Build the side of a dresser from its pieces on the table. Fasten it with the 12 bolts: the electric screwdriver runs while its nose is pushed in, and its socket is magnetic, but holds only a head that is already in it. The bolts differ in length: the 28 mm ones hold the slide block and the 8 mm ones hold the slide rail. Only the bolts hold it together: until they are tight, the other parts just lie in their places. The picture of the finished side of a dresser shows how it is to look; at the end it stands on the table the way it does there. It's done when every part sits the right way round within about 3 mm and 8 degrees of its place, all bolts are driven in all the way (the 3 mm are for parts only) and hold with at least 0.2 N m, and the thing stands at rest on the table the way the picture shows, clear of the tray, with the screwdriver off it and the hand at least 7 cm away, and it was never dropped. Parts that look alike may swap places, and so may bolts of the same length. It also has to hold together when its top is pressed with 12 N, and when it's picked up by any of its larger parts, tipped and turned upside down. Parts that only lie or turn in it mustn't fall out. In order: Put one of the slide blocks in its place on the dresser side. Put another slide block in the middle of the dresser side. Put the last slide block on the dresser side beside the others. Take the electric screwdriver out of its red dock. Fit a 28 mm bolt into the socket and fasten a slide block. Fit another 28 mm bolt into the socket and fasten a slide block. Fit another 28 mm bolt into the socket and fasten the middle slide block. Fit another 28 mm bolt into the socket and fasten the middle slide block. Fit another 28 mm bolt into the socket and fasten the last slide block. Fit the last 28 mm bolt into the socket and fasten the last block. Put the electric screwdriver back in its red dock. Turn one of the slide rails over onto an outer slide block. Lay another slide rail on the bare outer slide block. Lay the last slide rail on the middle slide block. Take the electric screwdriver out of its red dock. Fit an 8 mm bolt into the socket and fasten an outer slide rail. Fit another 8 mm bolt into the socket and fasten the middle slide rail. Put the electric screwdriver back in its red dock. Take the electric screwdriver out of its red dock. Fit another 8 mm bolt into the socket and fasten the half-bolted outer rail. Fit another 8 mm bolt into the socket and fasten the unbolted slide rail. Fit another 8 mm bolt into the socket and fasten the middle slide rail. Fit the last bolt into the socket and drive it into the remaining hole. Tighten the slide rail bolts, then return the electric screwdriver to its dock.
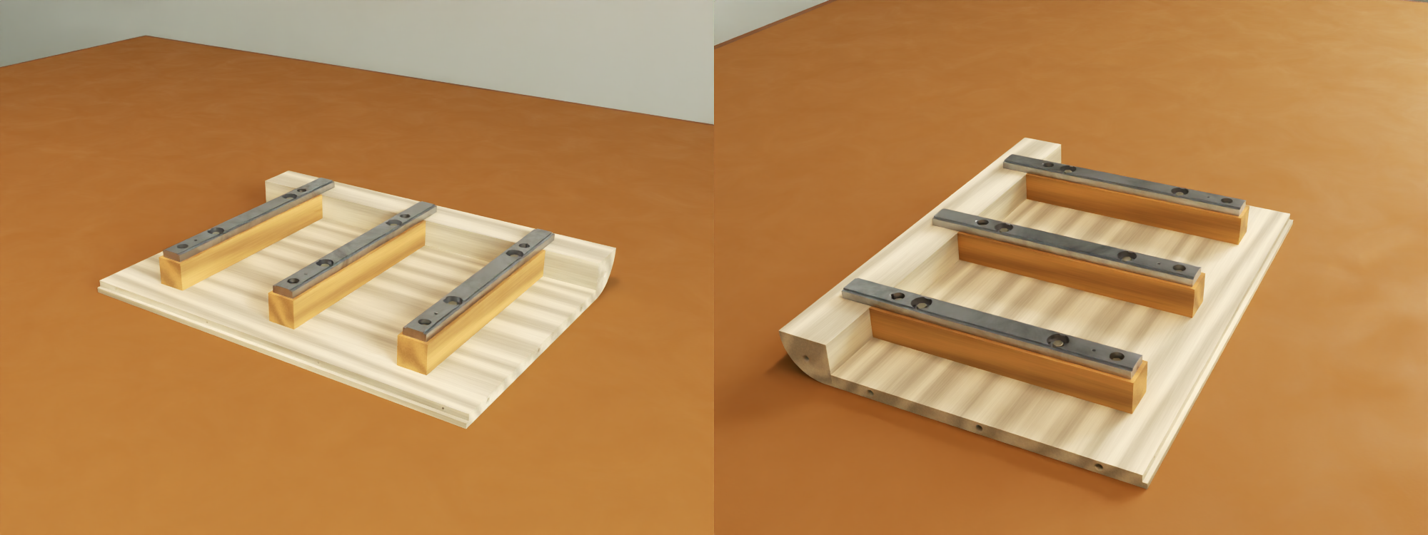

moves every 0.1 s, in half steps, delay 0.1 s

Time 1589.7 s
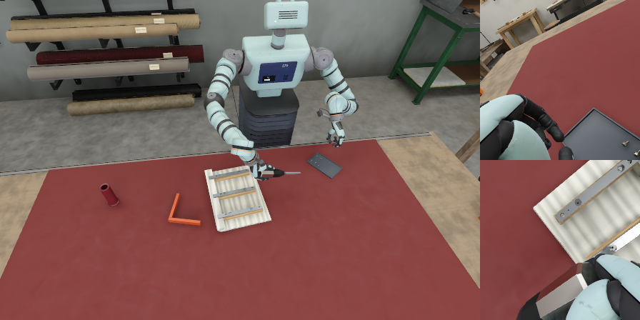C549 R536711421587541527463591481025t512520604i519559605m504555604e476670482 L613722473478596484444501583002t515472591i515449592m506464562e655718547

B486500499
hold
hold
hold
Rt502521494
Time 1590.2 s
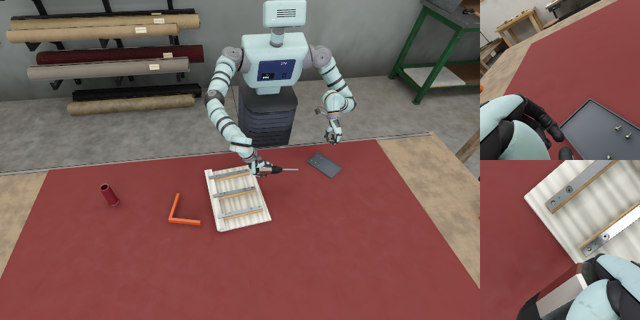C549 R535712423587541527462591482025t512520604i519559605m504555604e476671486 L613723475477596485444500583002t515472591i515449592m506464562e654718550

hold
hold
hold
hold
hold
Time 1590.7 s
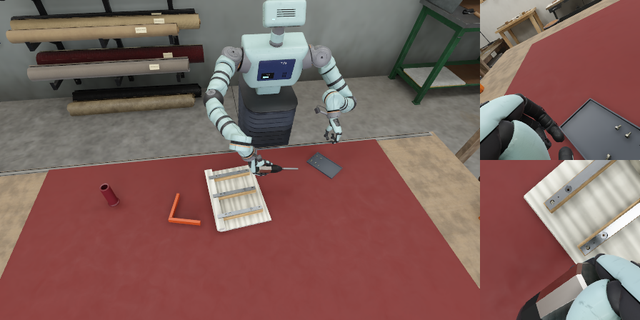C549 R535712424587541527462591482025t511520604i519559605m504555604e475670486 L613722476478596485444500583002t515472591i515449592m506464562e654718550

hold
hold
hold
R500502504 L499502502
R500512504t503521493 L499512502
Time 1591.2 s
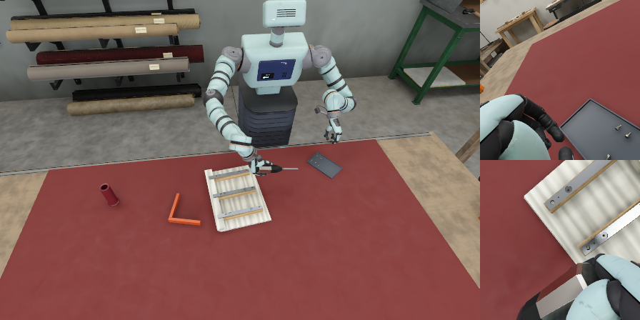C549 R535712424587541527462591482025t511520604i519559605m504555604e475670486 L613722476478596485444500583002t515472591i515449592m506464562e654718550

R500524504 L501524503
R503538503 L503536503
R503540503 L503540503500498500500
R503528503498500499500 L501532503
R499512502 L500520504
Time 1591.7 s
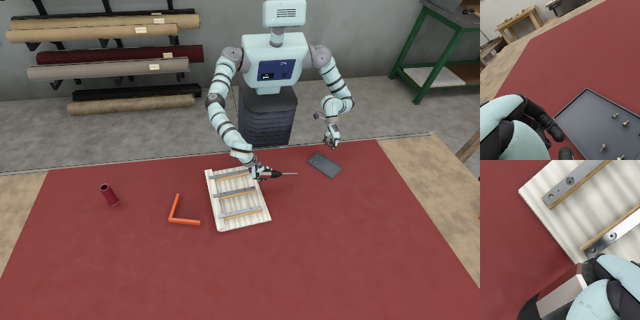C549 R536721424587541527463591482025t511520604i519559605m504555604e477675486 L613731476478596485444500583002t515472591i515449592m506464562e654721555

R498502504
hold
hold
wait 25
Rt504521494
L497498501
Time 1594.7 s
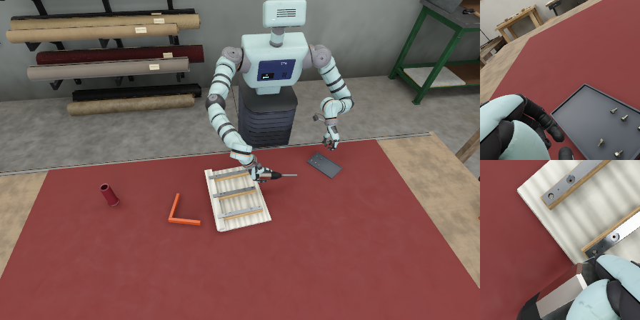C549 R536723424587541527463591481025t511520604i519559605m504555604e477676486 L613733476478596485444500583002t515472591i515449592m506464562e654721556

L496502498500502500500
L494510495500504500500
Rt502521494 L490520489500506500500
L486528483498508499500
L484532482498508499500
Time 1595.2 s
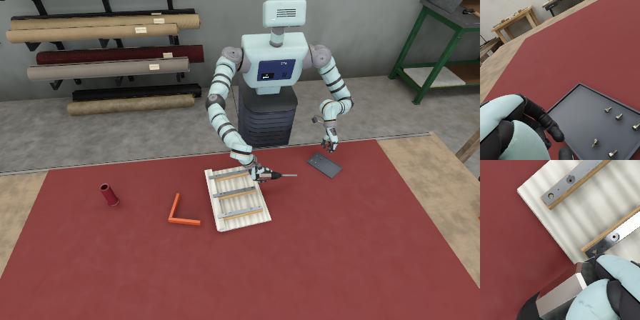C549 R536723424587541527463591481025t512520604i519559605m504555604e477676486 L612736474477596486446500584002t515472591i515449592m506464562e653722556

L483532484500508500500
Rt502521493 L486528487500508500500
L491524491
L495518498
L497510501
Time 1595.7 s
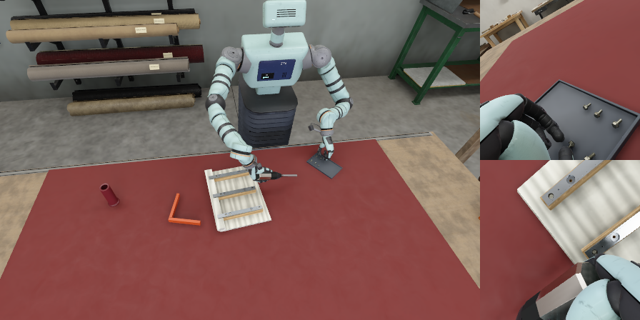C549 R536723424587541527463591481025t512520604i519559605m504555604e477676486 L608746470477596487452500588002t515472591i515449592m506464562e651723555

L499506502
L498506504
R499496502
L499504502t499499501i500503501
Lt499497501i500504501
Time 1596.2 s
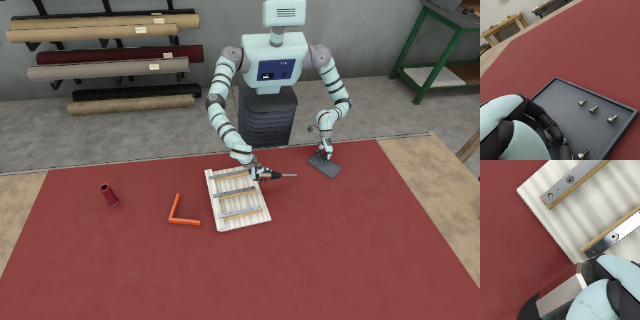C549 R536723424587541527463591481025t512520604i519559605m504555604e477676486 L607747470477596487452501588001t515471590i515450591m506464562e651723555

Li501504501
Lt500497500i501505500
Lt500497501i501505500
Li500503500
Rt502521494 Lt500502500i499500500
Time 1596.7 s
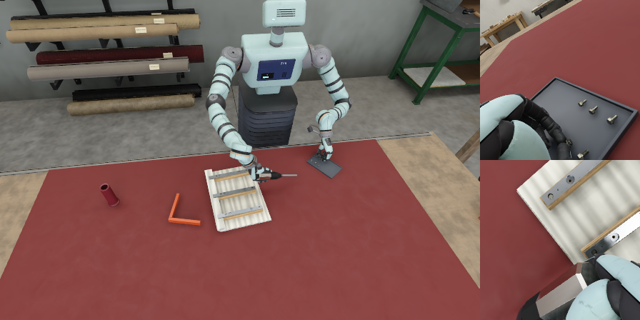C549 R536723424587541527463591481025t512520604i519559605m504555604e477676486 L607747470477596487452501588000t515467590i516456591m506464562e651723555

L499502502t500499499i500502498m500500499
L500498500t501497498i501504497m500500497
L502492501t501496498i501505497
Rt502521493 L501488503t501495498i501505498m500500497
L498484504t500495498m500500497
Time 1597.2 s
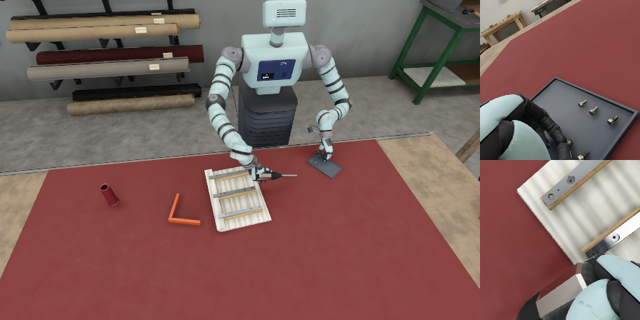C549 R536723423587541527463591481025t512520604i519559605m504555604e477676486 L608747469477596487452500588000t515468589i516457591m506464560e651723555

L498482504
L501484503m500500497
L502490501
Lm500500497
L499496502
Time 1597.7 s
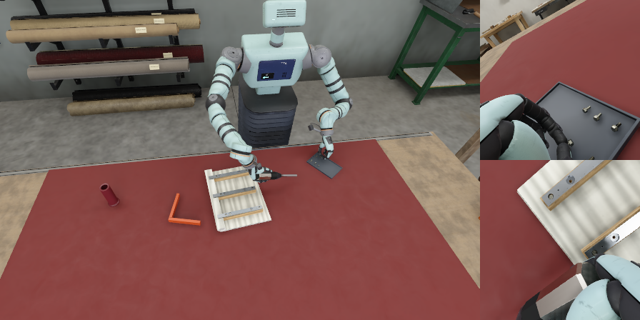C549 R536723423587541527463591481025t511520604i519559605m504555604e477676486 L608744469477596487452500587000t515468590i517457591m506463555e651723554

Lm500499498
hold
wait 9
L500496500
L495496491499502502500
L488496479499504502500e496492474
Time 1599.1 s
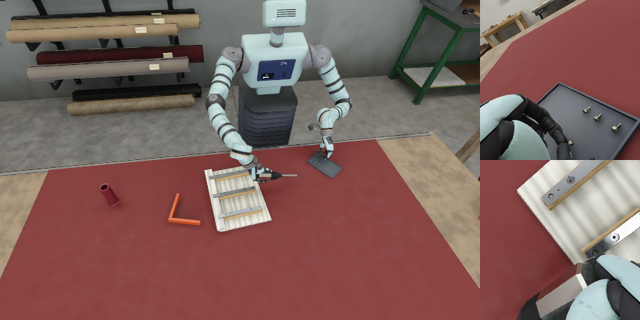C549 R536723423587541527463591481025t511520604i519559605m504555604e477676486 L608744469477596487452500587000t515468590i517457591m506462553e651723554

L473496462500506500500
L463496446500508500500
R500496504 L458494437498510499500
R504496506 L458494433498510499500
R513500510 L454496436500508500500
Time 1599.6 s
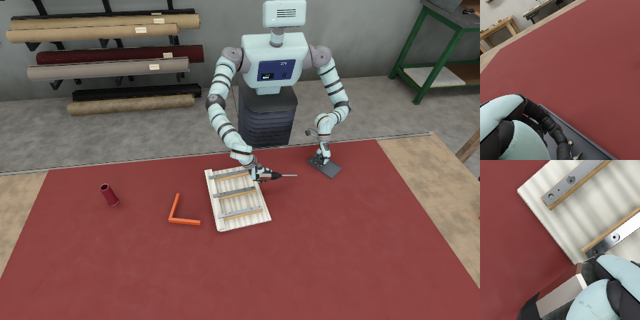C549 R536723423587541527463591481025t511520604i519559605m504555604e477676486 L600744457476596489457500590000t515468590i517457591m506462553e645721542

R521504512 L457498444499508502500t501495497
R530508516 L469502457497506501500
R536512516 L479506473498504499500
R536512516 L490510489
R534510517 L496514498
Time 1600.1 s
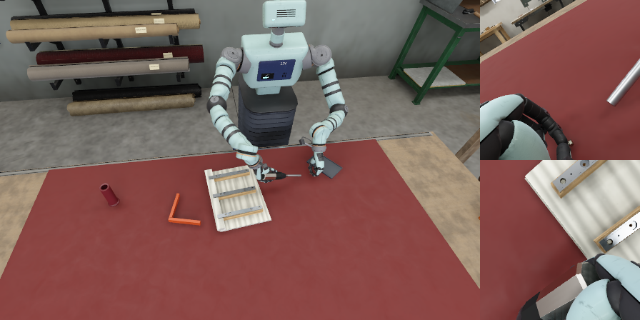C549 R543726426587541527463591481025t511520604i519559605m504556604e479678486 L590745443475596491463500593000t515468590i517457591m506462553e636717530

R530508516 L499512502
R523508513 L501508503
R515506511
R509504509i498483495 L501504503
R505502504 L501504503500500500500
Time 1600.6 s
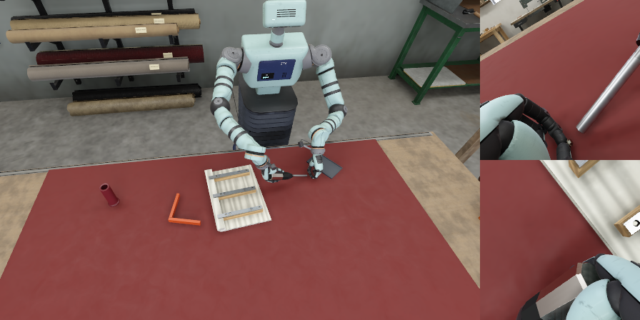C549 R550729429587541527463591481025t511520604i519559605m504556604e482680486 L590748443475596490464500593000t515468590i517457591m506462553e635717530

R501500503 L501502503
hold
hold
hold
hold
hold
Rt502521494
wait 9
R501496503t501521494
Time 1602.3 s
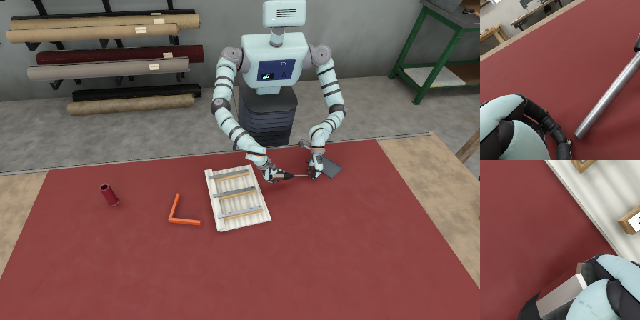C549 R551730429587541527463591481025t511520604i518560605m503555604e483681487 L590748442475596490464500593000t515468589i517457591m506462553e635718531

R502496505
R504496506
R506496507
R508494506t502521493
R506496505
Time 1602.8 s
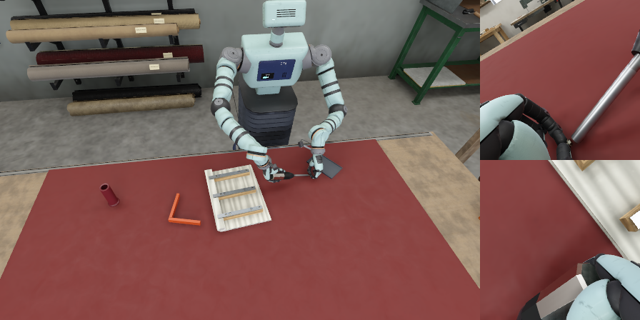C549 R552731430587541527463591481025t510520604i518559605m503556604e483681487 L590748442475596490464500593000t515468589i517457591m506462553e635718531

R506496507
R506496507
R506494505
R508494506t503520494
R510496507
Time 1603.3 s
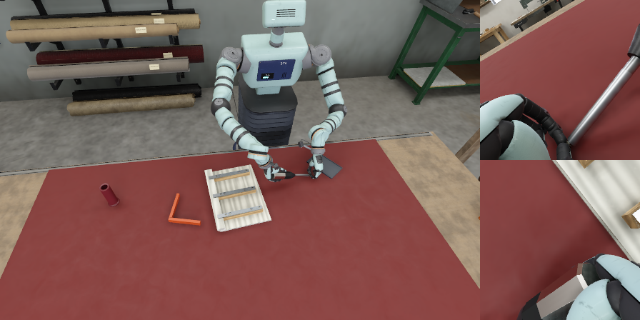C549 R553730430587541526463591481025t510520604i518559605m503556604e483681486 L590748442475596490464500593000t515468589i517457591m506462553e635718531

R511496505
R510496507
R512496508
R512496508
R512498508
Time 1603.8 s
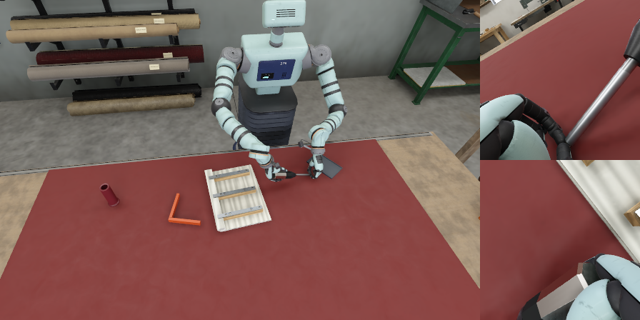C549 R554730431587541526462591481025t511520604i518559605m503556604e483681486 L590748442475596490463500593000t515468589i517457591m506462553e635718531

R512498508
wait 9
Lt503495499
hold
L498504504t502497499i500502499
Lt500500499i500501500
Lt500501500i500499500
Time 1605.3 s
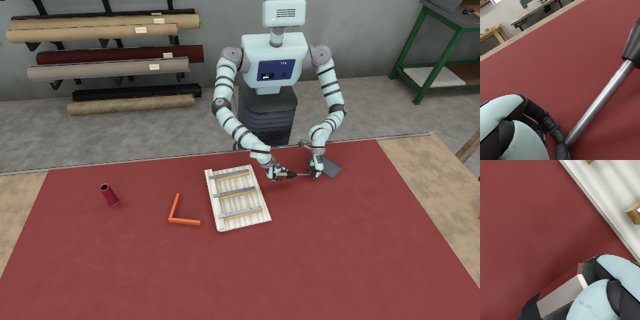C549 R555730431587542526462591481025t511520604i518560605m503556604e484681486 L590748443475596490464501593000t513467589i517457591m506462553e636718531

Lt500502500i500498500
Lt501503501i500497501
L499502502t501504501i500496501
R508498506 Lt501505501i500495501
Lt501506502
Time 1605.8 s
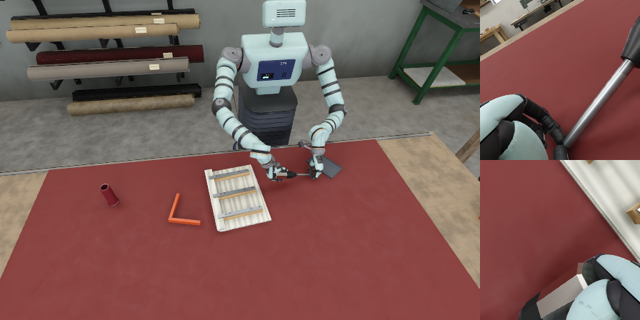C549 R555730431587542526462591481025t511520604i518560605m503556604e484681486 L590748443475596490464500593000t512469588i517456590m506462553e636718531

Lt502506502i499495501
Lt503505503i499496502
Lt503505503
Lt504504503i499499501m499501509
R505496504 Lt504500502i500502500m500501508
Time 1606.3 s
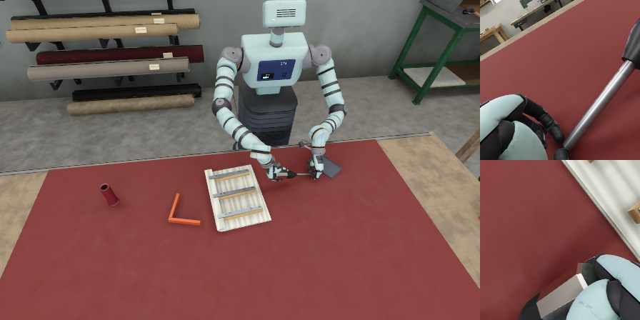C549 R555730431587541527463591481025t511520604i518560605m503556604e484681486 L590748442475596490464500593002t511472588i516452590m506462553e636718531

R503496503 Lm500500504
R497496501 Lm500499499
R491496500 Lt503499501i500502500m500500498
R484494497 Lt503499501i500502500m500500497
R480488495
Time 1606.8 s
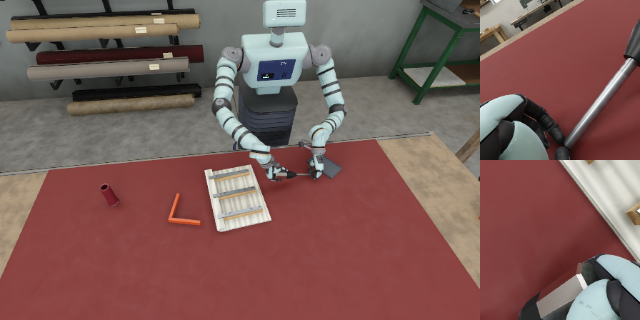C549 R554730431587541527463591481025t511520604i517560605m503556604e483681486 L590748443475596490464500593000t513471588i516454590m505463558e636718531

R480486495 Li499497501
R485486495 Lt500501502i499496501
R490490498 Lm500500501
R496492500 Li499496502m500500502
Lm500500503
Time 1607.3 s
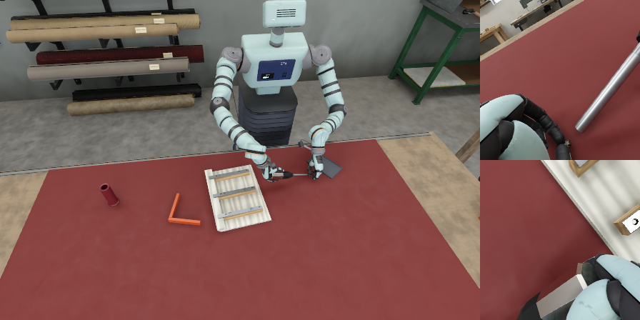C549 R550728429587541527463591481025t511520604i517560605m503556604e482680486 L590748443475596490464500593000t514469588i516453590m506463556e635718531

hold
Lt500502501m500500502
hold
Lm500500501
Lm500500501
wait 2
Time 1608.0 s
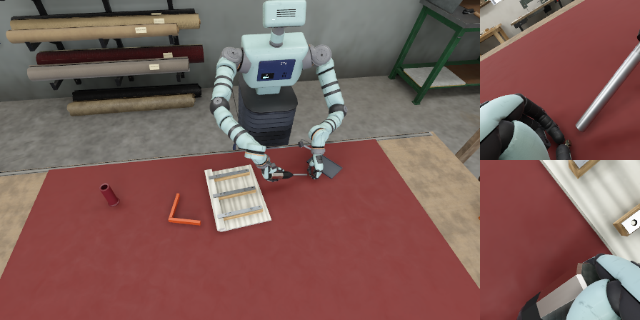C549 R550728429587541527463591481025t511520604i517560605m503556604e482680486 L590748443475596490464500593000t514469589i516452590m506463560e635718531

Lm500500501
hold
Lt500503502
hold
hold
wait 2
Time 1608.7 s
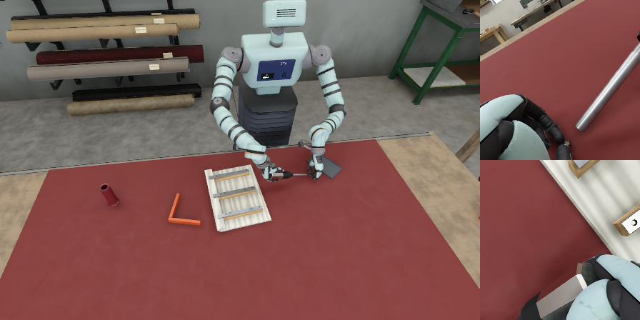C549 R550728429587541527463591481025t511520604i517560605m503556604e482680486 L590748442475596490464500593000t514470589i515452590m506464561e635718531

R497494503
R491494500i500483495m500493498 Lm500500501
R483490494 Lt500502501
R475486491 L498500504t500502502
R465480486 L500494504i499497501
R455474482 L503486503t500503502i499497501
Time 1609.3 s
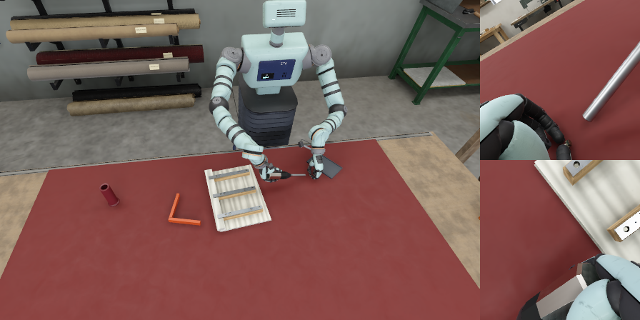C549 R547727427587541527463591481025t511520604i519559605m503555604e481679486 L590748443475596490464500593000t514470589i515452591m506464562e635718531

R456476485 L507472508e512488497
R463480490 L513458515t500501500i500500501
R476486496t503520494 L519450522i500501500
R487492501 L522448523t500499500
R497494503 L520456518
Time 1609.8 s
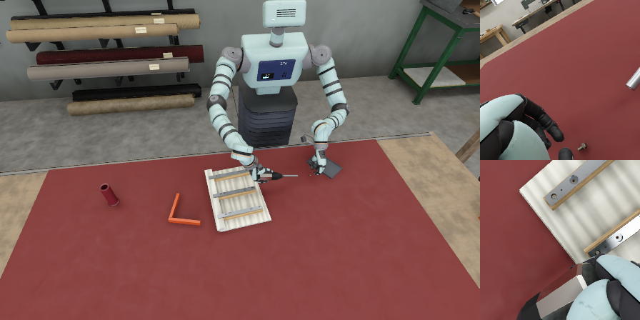C549 R536723423587541527463591481025t511520604i519559605m503555605e478677486 L593740445475596490463500593003t514472591i515449592m506464562e639716531

L517468512
Rt504520494 L508482506
L503492503
hold
hold
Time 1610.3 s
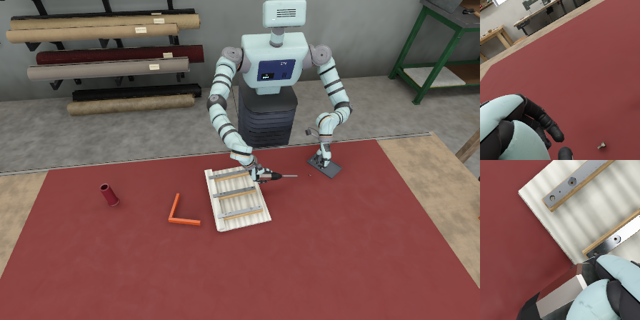C549 R536723423587541527463591481025t511520604i519559605m503555604e478677486 L596734447475596490464500593002t514471591i515450592m506464562e642714532

hold
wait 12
Rt502521494
hold
hold
hold
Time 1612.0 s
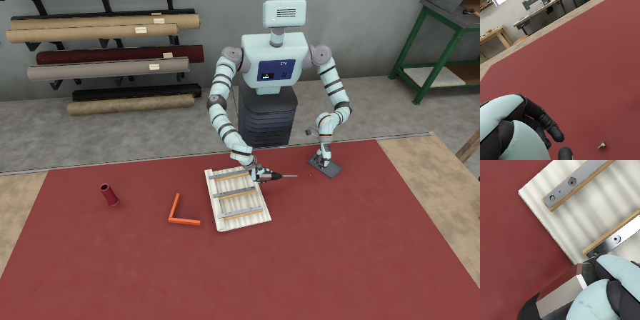C549 R536723423587541527463591481025t511520604i519559605m503555605e478677486 L596734447475596490463500593002t514471591i515450592m506464562e642714532

Rm501493497
hold
Rt503520493
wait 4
Rt504520494
hold
hold
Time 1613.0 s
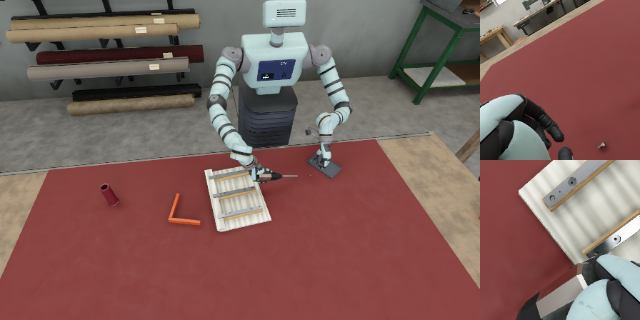C549 R536723423587541527463591481025t512520604i519559605m504555604e478677486 L596734447475596490463500593002t514471591i515450592m506464562e642714532

hold
Rt502521494
hold
hold
hold
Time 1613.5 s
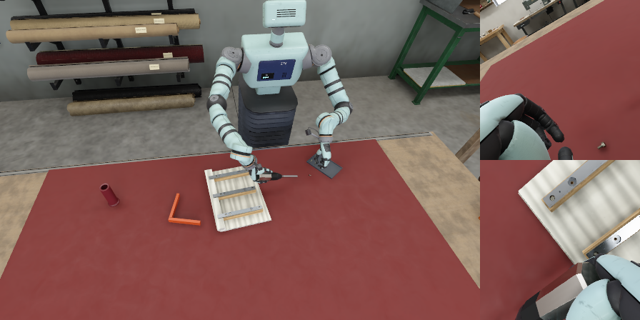C549 R536723423587541527463591481025t512520604i519559605m504555604e478677486 L596734447475596490463500593002t514471591i515450592m506464562e642714532

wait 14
R496488505 L501496503500502500500
R491474505498500499500 L501496503500506500500
R480460504493498497500 L502496501500512500500
R468450503488494497500 L504498500500518500500
R453458501485492495500 L503498499499520502500
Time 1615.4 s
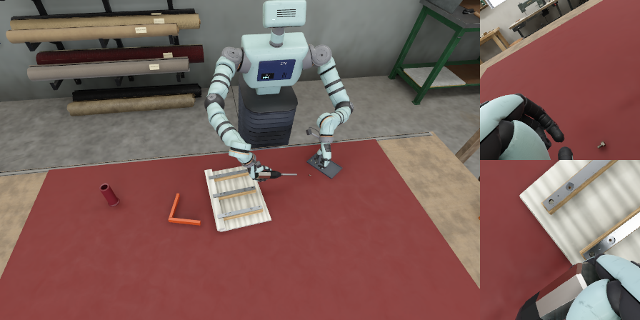C549 R534718423587541526463591479025t512520604i519559605m504555604e475675487 L597734447475596492468500595002t514471591i515450592m506464562e643714532

R442476498481490494500 L503498499499516502500
R439504494480490491500 L502496501500510500500
R443530496483490490500 L499496502
R457538498487492490500
R474532499492496494500
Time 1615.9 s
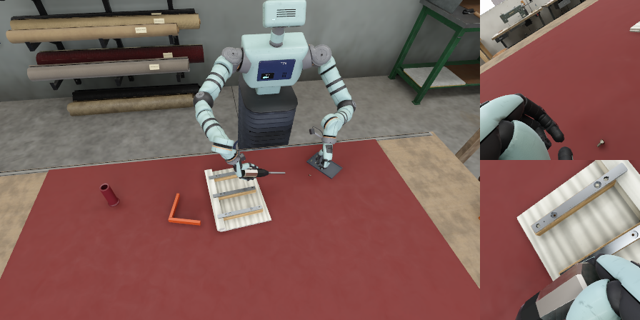C549 R519717421587540527472588461025t511520604i519559605m504555604e463677491 L597734447473596495480500598002t514471591i515450592m506464562e646712532

R488520501497498497500
hold
hold
Ri498482494
Rt503521494
